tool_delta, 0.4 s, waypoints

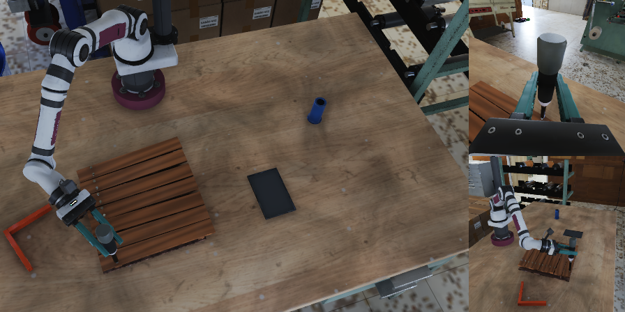R -196 1029 380, 71 30 -63, -67 1 -74, 29. Camera 1210, 7 85 52, 100 -8 0

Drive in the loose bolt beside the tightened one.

R495491482496501500471
